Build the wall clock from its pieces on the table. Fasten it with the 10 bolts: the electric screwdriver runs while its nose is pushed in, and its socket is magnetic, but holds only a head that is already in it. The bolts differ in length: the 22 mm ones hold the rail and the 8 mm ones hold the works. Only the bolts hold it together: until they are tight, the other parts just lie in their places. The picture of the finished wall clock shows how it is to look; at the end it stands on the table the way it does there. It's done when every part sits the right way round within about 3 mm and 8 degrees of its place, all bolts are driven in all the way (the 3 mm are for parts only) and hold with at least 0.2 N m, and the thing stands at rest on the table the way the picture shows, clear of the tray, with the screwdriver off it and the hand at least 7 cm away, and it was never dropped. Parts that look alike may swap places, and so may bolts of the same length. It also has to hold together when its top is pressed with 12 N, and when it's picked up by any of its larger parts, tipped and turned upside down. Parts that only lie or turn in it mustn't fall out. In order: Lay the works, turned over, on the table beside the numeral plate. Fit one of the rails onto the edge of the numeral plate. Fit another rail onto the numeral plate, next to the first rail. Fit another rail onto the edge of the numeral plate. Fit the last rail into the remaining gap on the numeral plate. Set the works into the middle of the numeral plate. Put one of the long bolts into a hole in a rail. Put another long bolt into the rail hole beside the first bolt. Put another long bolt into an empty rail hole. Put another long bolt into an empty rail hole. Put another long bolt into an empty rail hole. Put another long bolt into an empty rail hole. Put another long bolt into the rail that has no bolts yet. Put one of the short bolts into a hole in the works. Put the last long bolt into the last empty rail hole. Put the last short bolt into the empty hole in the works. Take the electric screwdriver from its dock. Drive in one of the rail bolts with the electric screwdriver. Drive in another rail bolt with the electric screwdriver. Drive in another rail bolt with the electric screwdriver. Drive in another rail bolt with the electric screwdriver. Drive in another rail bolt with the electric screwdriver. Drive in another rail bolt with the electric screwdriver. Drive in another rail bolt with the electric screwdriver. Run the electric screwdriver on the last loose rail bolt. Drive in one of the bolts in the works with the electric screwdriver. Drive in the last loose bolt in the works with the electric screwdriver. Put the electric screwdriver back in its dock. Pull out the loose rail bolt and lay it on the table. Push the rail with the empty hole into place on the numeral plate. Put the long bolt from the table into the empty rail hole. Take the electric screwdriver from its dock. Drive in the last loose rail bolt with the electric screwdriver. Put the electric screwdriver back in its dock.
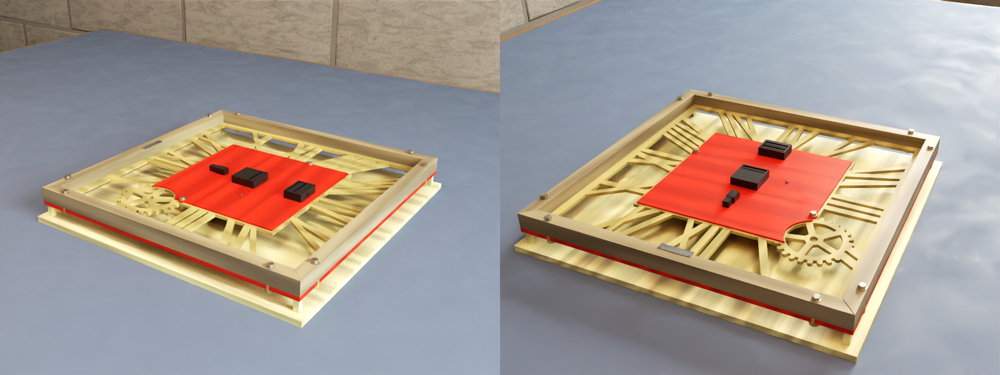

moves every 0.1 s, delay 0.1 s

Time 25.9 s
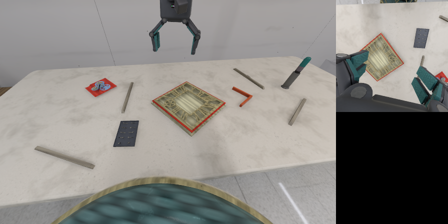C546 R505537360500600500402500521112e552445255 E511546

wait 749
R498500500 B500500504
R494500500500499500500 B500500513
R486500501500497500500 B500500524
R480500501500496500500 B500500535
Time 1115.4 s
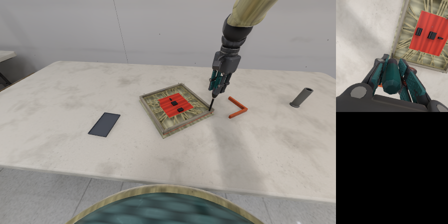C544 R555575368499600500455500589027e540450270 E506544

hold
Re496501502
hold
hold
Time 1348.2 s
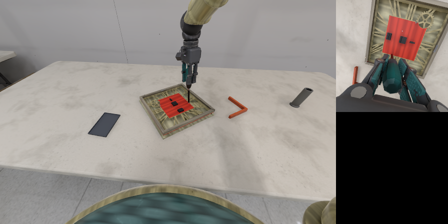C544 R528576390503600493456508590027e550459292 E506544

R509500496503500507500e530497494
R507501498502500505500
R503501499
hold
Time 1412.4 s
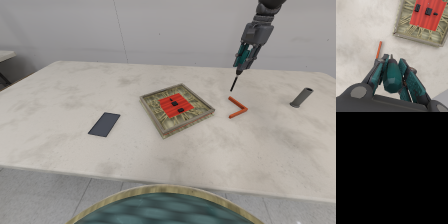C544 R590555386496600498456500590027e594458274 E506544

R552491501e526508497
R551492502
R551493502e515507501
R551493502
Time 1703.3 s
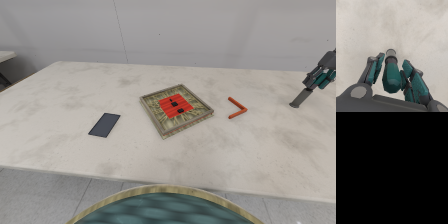C544 R690583389497600498404498529048e643497283 E506544

R499474499
R500467500
R500464500
R500465500
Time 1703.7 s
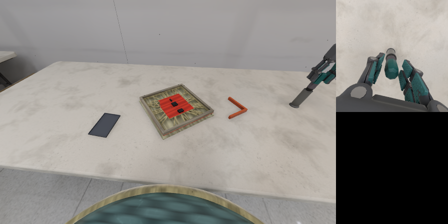C544 R691571389497600498404498529048e641493282 E506544

R500472500
R498482500
R498492501
hold
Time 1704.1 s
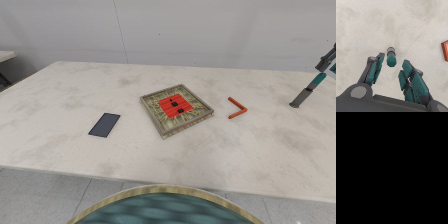C544 R691561389497600498404498528048e639491282 E506544

hold
hold
hold
hold
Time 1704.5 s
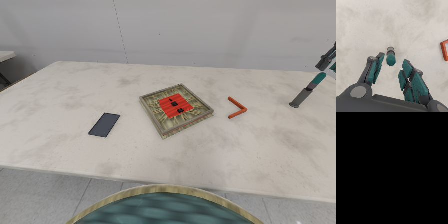C544 R690561389497600498404498528048e639492282 E506544

hold
hold
hold
hold
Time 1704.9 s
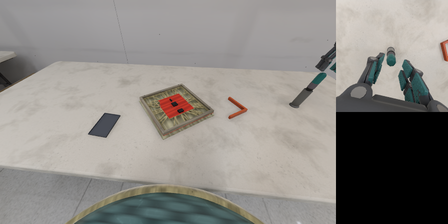C544 R690561389497600498404498529048e639492282 E506544

hold
hold
hold
hold
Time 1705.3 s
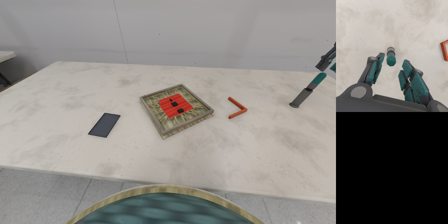C544 R691561389497600498404498529048e639492282 E506544

done
